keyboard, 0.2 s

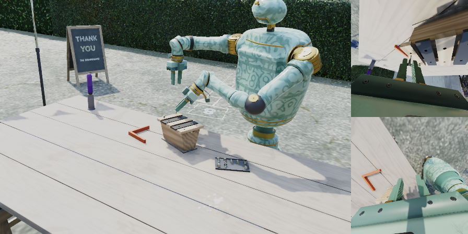R 23 456 1648, 0 100 0, 78 0 63, 34. L 35 535 1441, -65 76 1, -2 0 -100, 14. Base. Camera 692, 2 38 93, 100 -4 0

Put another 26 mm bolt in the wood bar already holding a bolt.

L> f4 x14
